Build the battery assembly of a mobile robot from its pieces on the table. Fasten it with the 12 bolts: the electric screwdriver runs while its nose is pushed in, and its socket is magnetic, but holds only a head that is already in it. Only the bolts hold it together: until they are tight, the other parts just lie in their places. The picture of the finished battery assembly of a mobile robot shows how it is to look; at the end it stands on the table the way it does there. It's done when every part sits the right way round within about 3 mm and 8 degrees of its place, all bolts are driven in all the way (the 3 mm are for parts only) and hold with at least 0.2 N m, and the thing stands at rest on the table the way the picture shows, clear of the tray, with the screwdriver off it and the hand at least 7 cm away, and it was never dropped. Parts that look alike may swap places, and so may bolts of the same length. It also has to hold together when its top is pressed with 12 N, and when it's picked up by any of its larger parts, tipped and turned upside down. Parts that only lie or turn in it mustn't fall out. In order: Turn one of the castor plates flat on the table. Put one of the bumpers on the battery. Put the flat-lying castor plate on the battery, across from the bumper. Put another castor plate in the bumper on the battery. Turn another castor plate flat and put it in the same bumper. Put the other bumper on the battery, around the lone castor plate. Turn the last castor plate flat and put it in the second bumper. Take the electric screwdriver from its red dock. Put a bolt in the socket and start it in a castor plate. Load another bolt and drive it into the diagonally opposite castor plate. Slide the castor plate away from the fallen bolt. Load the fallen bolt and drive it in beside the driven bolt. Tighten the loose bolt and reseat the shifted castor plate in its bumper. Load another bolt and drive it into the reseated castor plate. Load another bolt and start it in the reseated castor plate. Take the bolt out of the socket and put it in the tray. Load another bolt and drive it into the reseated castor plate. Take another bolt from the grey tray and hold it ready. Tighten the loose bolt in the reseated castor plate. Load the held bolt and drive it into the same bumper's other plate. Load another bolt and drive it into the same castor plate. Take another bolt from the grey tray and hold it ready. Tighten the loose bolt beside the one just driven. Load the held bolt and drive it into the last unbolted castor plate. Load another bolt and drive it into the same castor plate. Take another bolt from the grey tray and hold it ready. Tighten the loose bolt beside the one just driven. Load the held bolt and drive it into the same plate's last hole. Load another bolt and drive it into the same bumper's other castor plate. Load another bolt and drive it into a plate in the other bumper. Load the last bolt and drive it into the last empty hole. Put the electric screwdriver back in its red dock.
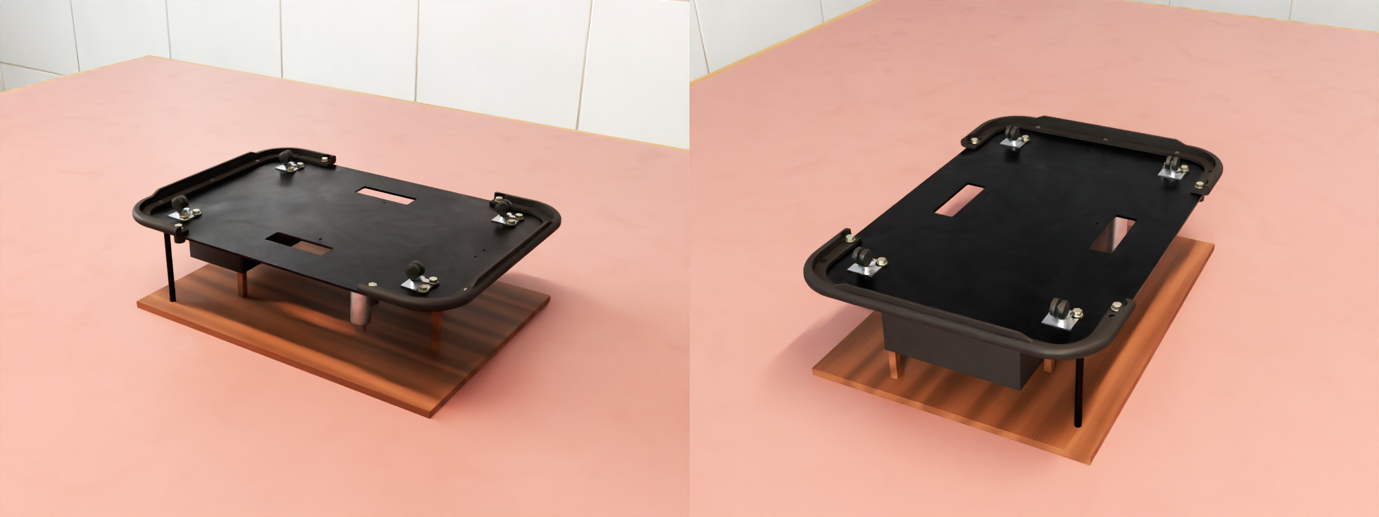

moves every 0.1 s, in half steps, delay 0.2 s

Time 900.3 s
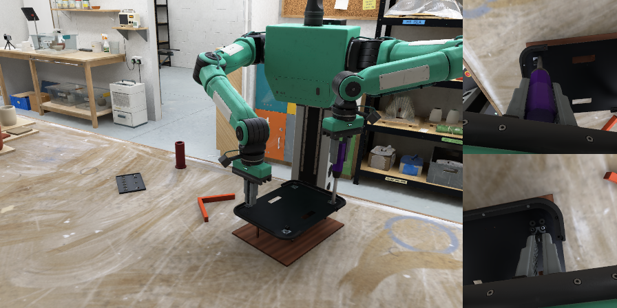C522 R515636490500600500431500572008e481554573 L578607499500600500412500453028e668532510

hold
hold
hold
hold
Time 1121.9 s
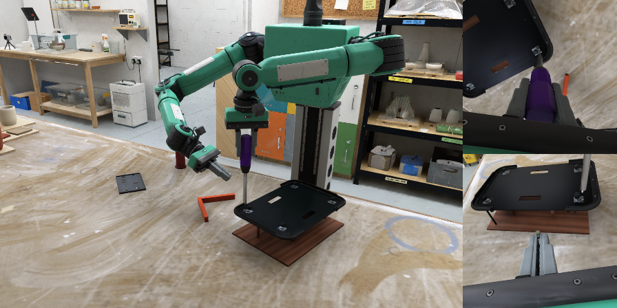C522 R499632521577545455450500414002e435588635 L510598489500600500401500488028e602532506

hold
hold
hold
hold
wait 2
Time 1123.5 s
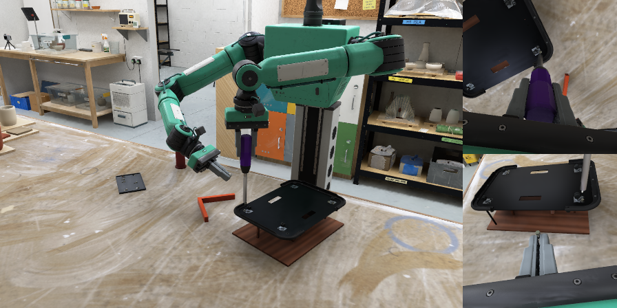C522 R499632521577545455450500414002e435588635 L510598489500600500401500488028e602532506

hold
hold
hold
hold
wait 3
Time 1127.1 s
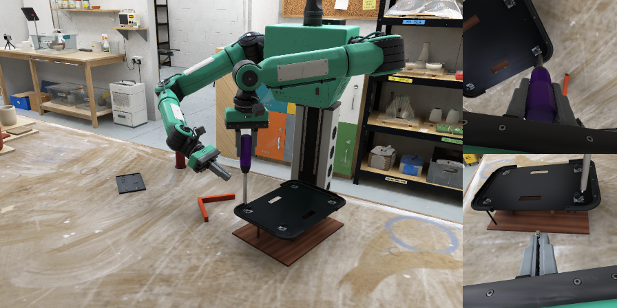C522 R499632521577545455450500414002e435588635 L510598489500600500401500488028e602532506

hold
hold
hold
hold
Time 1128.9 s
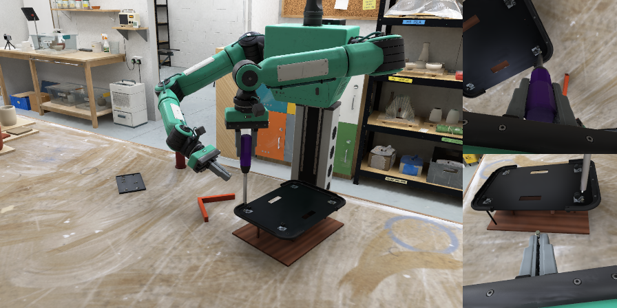C522 R499632521577545455450500414002e435588635 L510598489500600500401500488028e602532506

hold
hold
hold
hold
hold
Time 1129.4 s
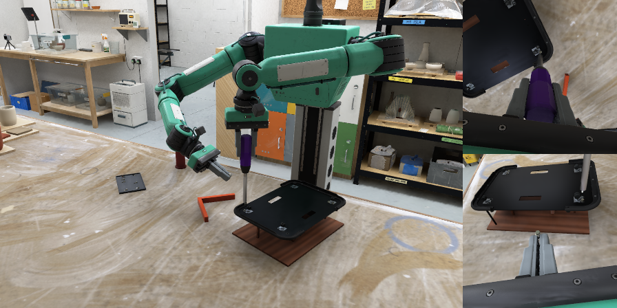C522 R499632521577545455450500414002e435588635 L510598489500600500401500488028e602532506

hold
hold
hold
hold
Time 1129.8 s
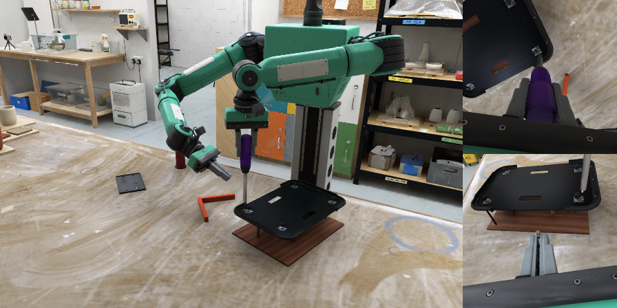C522 R499632521577545455450500414002e435588635 L510598489500600500401500488028e602532506

hold
hold
hold
hold
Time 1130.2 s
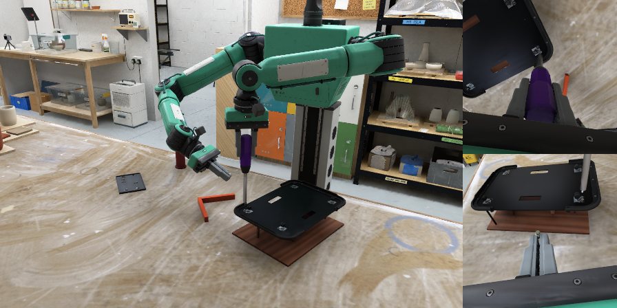C522 R499632521577545455450500414002e435588635 L510598489500600500401500488028e602532506

hold
hold
hold
hold
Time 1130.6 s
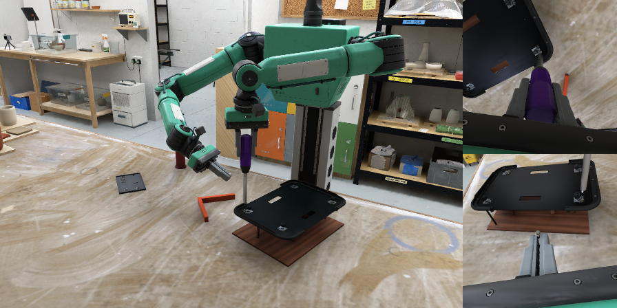C522 R499632521577545455450500414002e435588635 L510598489500600500401500488028e602532506

hold
hold
hold
hold
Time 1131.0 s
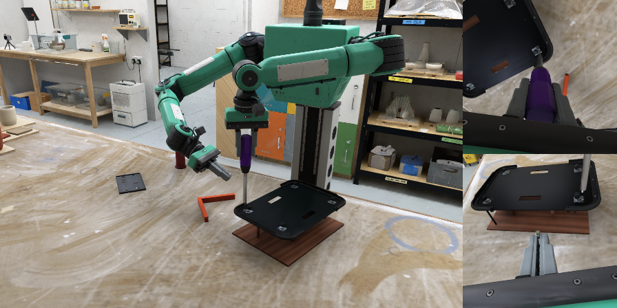C522 R499632521577545455450500414002e435588635 L510598489500600500401500488028e602532506

hold
hold
hold
hold
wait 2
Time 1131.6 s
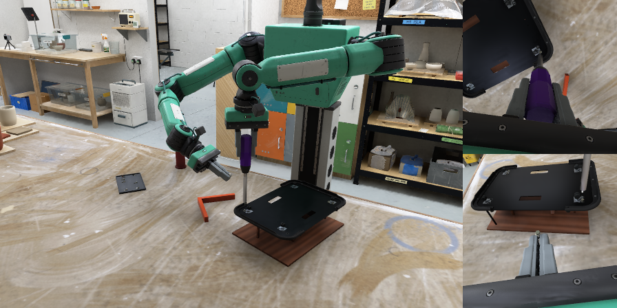C522 R499632521577545455450500414002e435588635 L510598489500600500401500488028e602532506

hold
hold
hold
hold
hold
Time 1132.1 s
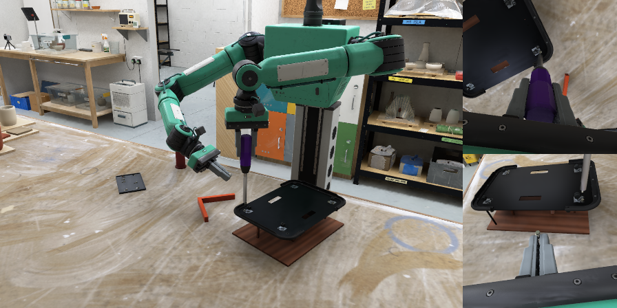C522 R499632521577545455450500414002e435588635 L510598489500600500401500488028e602532506

hold
hold
hold
hold
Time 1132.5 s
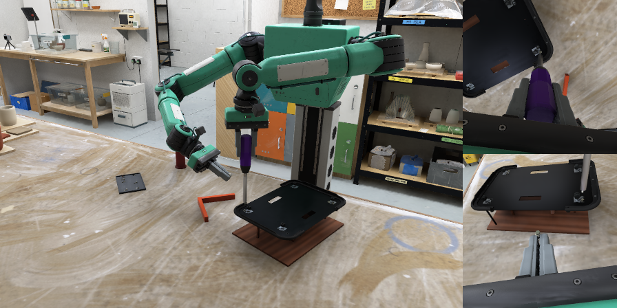C522 R499632521577545455450500414002e435588635 L510598489500600500401500488028e602532506

hold
hold
hold
hold
hold
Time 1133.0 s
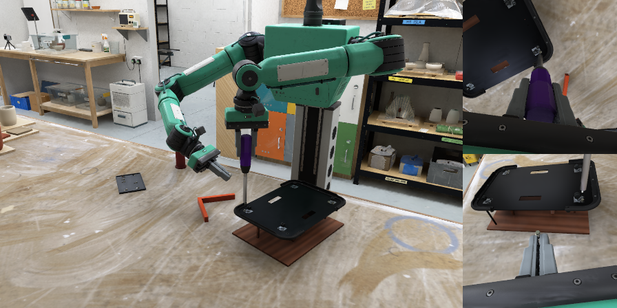C522 R499632521577545455450500414002e435588635 L510598489500600500401500488028e602532506

hold
hold
hold
hold
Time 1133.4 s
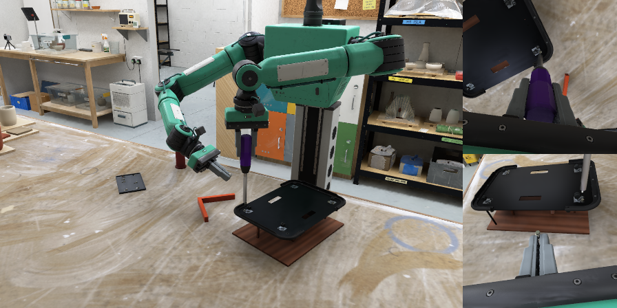C522 R499632521577545455450500414002e435588635 L510598489500600500401500488028e602532506

hold
hold
hold
hold
hold
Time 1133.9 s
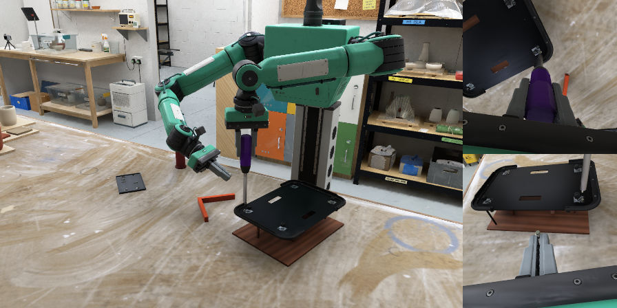C522 R499632521577545455450500414002e435588635 L510598489500600500401500488028e602532506

hold
hold
hold
hold
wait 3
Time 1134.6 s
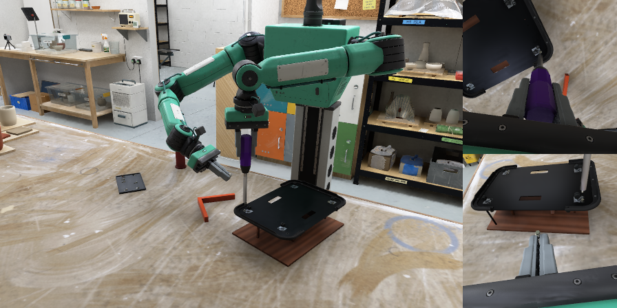C522 R499632521577545455450500414002e435588635 L510598489500600500401500488028e602532506

hold
hold
hold
hold
hold
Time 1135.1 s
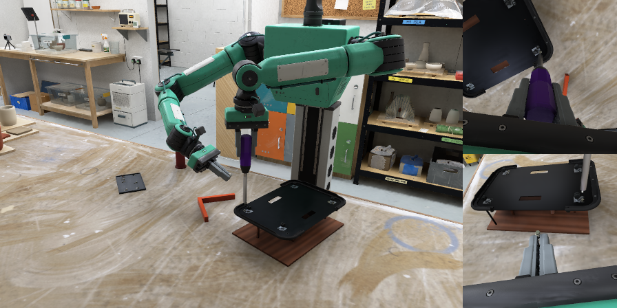C522 R499632521577545455450500414002e435588635 L510598489500600500401500488028e602532506

hold
hold
hold
hold
hold
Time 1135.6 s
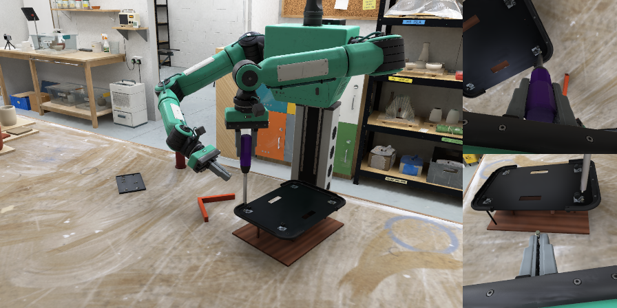C522 R499632521577545455450500414002e435588635 L510598489500600500401500488028e602532506

hold
hold
hold
hold
hold
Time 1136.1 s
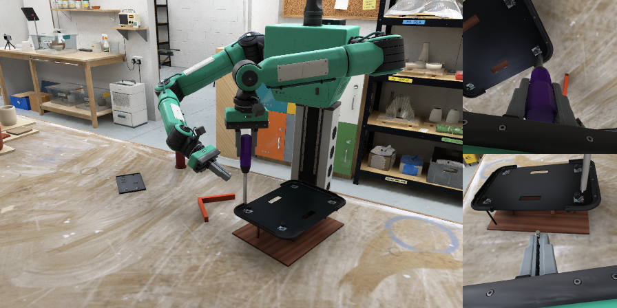C522 R499632521577545455450500414002e435588635 L510598489500600500401500488028e602532506

hold
hold
hold
hold
hold
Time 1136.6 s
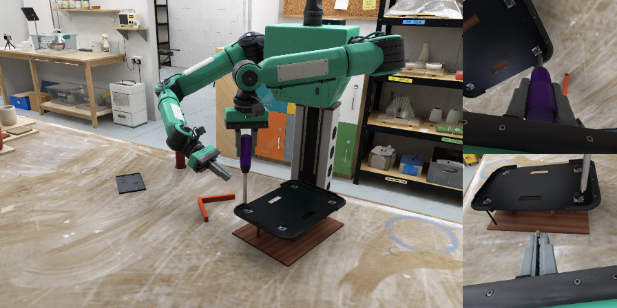C522 R499632521577545455450500414002e435588635 L510598489500600500401500488028e602532506

hold
hold
hold
hold
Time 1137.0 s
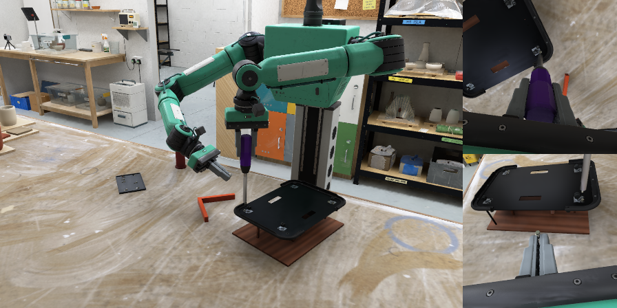C522 R499632521577545455450500414002e435588635 L510598489500600500401500488028e602532506

hold
hold
hold
hold
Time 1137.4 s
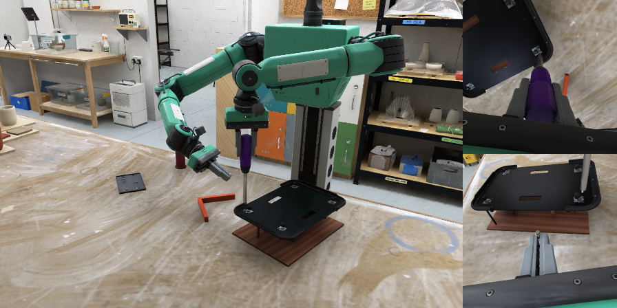C522 R499632521577545455450500414002e435588635 L510598489500600500401500488028e602532506

hold
hold
hold
hold
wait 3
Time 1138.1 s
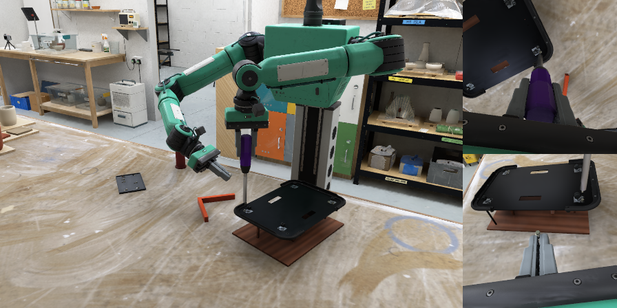C522 R499632521577545455450500414002e435588635 L510598489500600500401500488028e602532506

hold
hold
hold
hold
hold
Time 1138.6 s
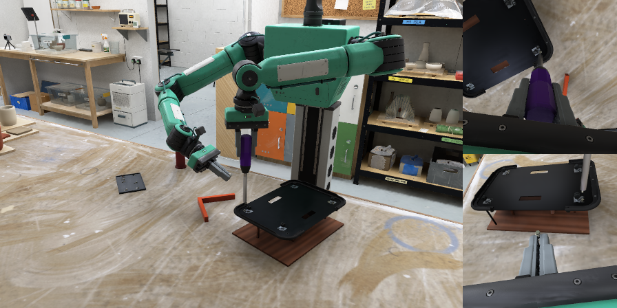C522 R499632521577545455450500414002e435588635 L510598489500600500401500488028e602532506

hold
hold
hold
hold
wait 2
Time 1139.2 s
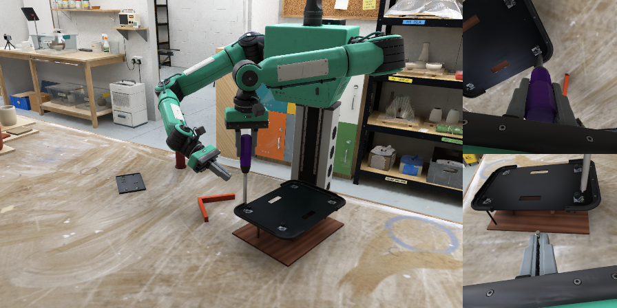C522 R499632521577545455450500414002e435588635 L510598489500600500401500488028e602532506

hold
hold
hold
hold
hold
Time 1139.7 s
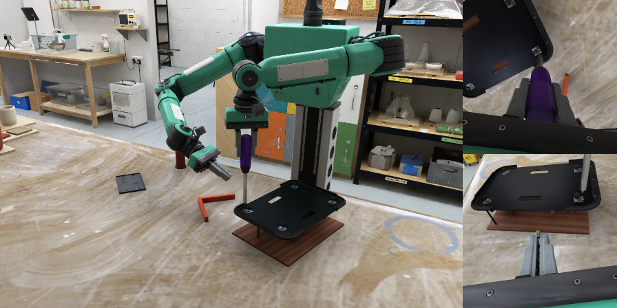C522 R499632521577545455450500414002e435588635 L510598489500600500401500488028e602532506

hold
hold
hold
hold
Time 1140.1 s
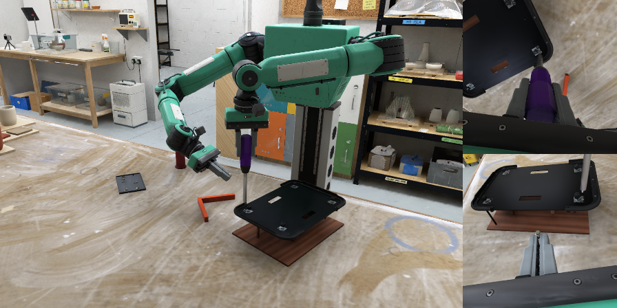C522 R499632521577545455450500414002e435588635 L510598489500600500401500488028e602532506

hold
hold
hold
hold
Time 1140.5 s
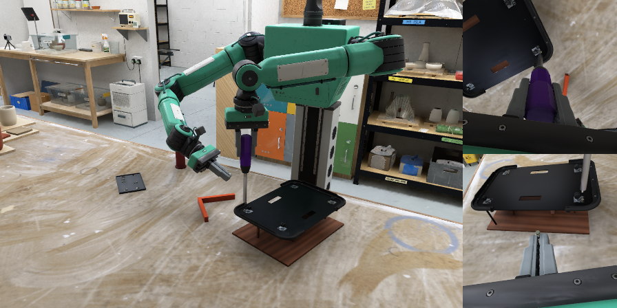C522 R499632521577545455450500414002e435588635 L510598489500600500401500488028e602532506

hold
hold
hold
hold
hold
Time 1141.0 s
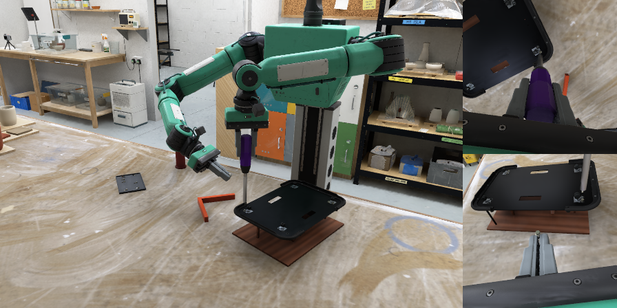C522 R499632521577545455450500414002e435588635 L510598489500600500401500488028e602532506

hold
hold
hold
hold
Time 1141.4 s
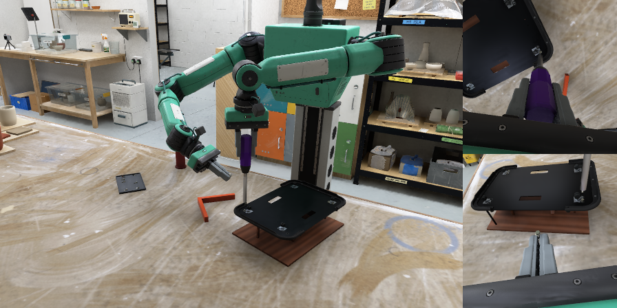C522 R499632521577545455450500414002e435588635 L510598489500600500401500488028e602532506

hold
hold
hold
hold
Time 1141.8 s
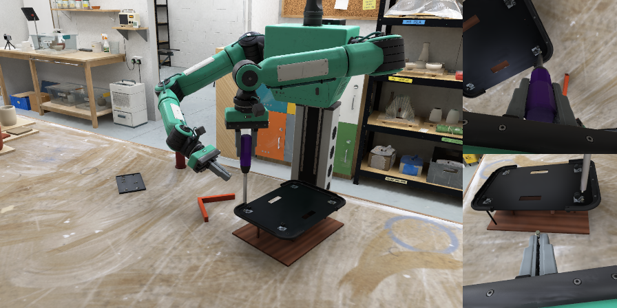C522 R499632521577545455450500414002e435588635 L510598489500600500401500488028e602532506

hold
hold
hold
hold
hold
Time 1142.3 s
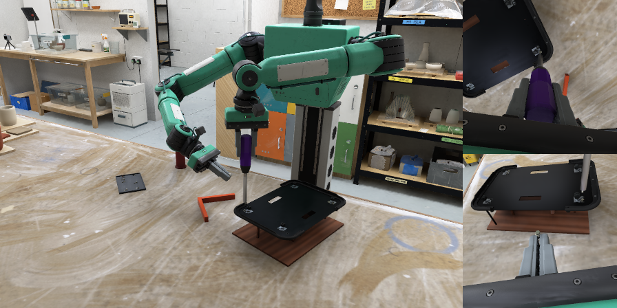C522 R499632521577545455450500414002e435588635 L510598489500600500401500488028e602532506

hold
hold
hold
hold
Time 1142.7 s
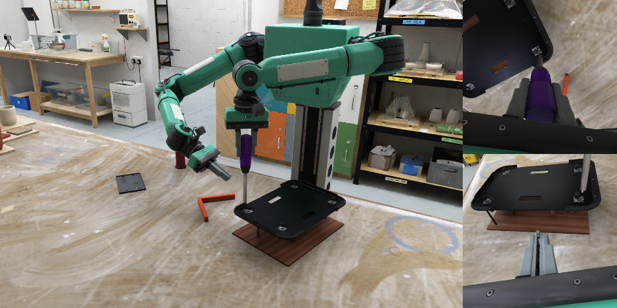C522 R499632521577545455450500414002e435588635 L510598489500600500401500488028e602532506

hold
hold
hold
hold
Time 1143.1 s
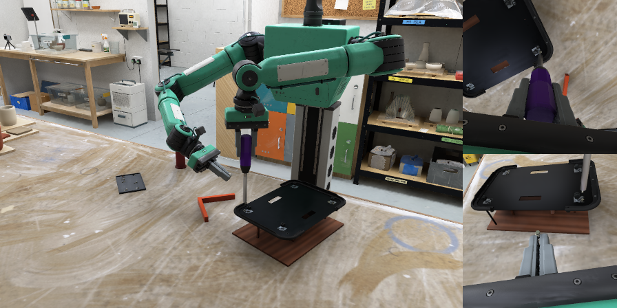C522 R499632521577545455450500414002e435588635 L510598489500600500401500488028e602532506

hold
hold
hold
hold
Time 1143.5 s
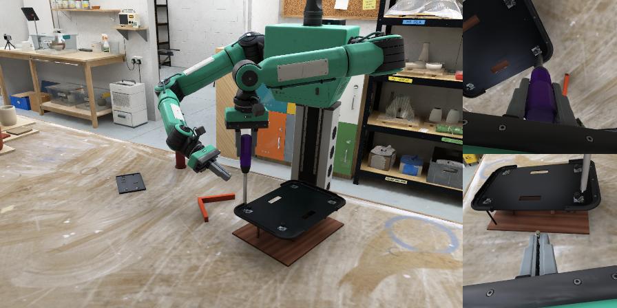C522 R499632521577545455450500414002e435588635 L510598489500600500401500488028e602532506

hold
hold
hold
hold
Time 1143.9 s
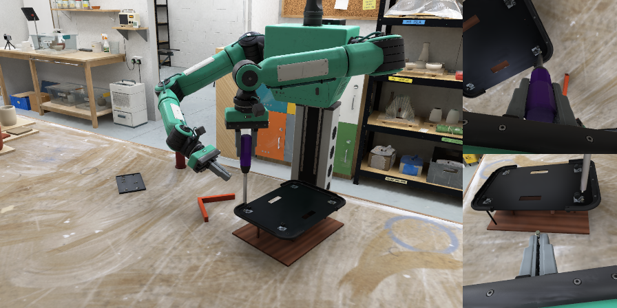C522 R499632521577545455450500414002e435588635 L510598489500600500401500488028e602532506

hold
hold
hold
hold
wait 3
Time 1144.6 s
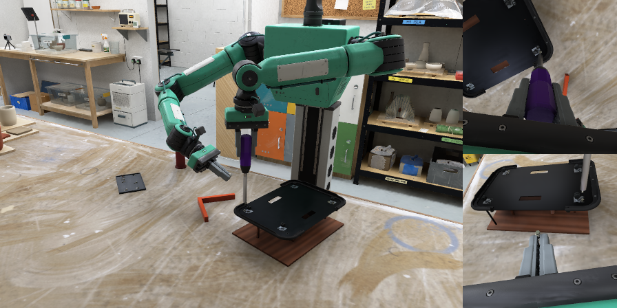C522 R499632521577545455450500414002e435588635 L510598489500600500401500488028e602532506

hold
hold
hold
hold
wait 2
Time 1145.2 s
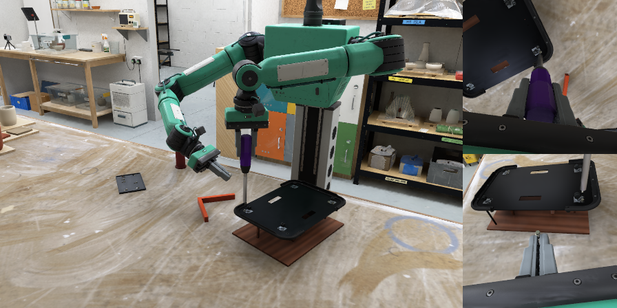C522 R499632521577545455450500414002e435588635 L510598489500600500401500488028e602532506

hold
hold
hold
hold
hold
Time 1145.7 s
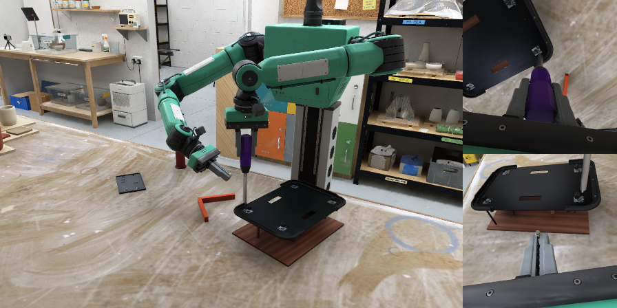C522 R499632521577545455450500414002e435588635 L510598489500600500401500488028e602532506

hold
hold
hold
hold
hold
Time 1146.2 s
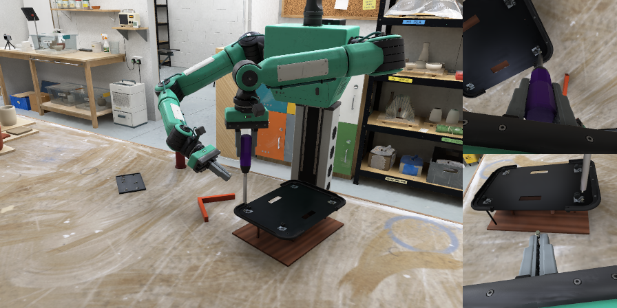C522 R499632521577545455450500414002e435588635 L510598489500600500401500488028e602532506

hold
hold
hold
hold
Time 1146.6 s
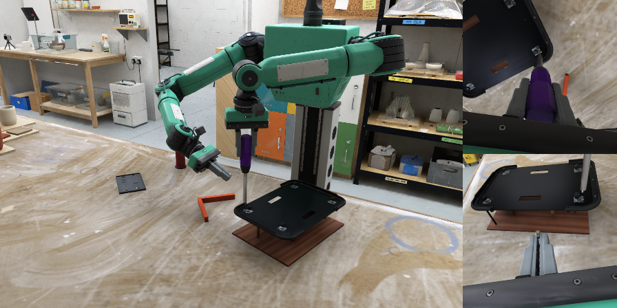C522 R499632521577545455450500414002e435588635 L510598489500600500401500488028e602532506

hold
hold
hold
hold
hold
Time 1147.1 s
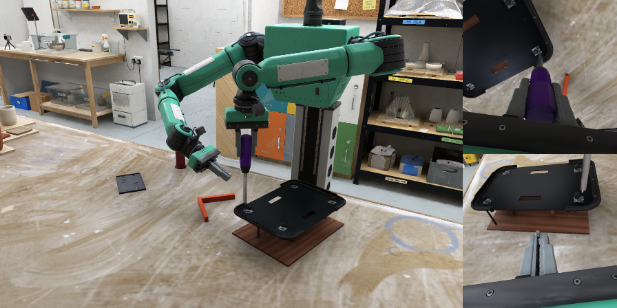C522 R499632521577545455450500414002e435588635 L510598489500600500401500488028e602532506

hold
hold
hold
hold
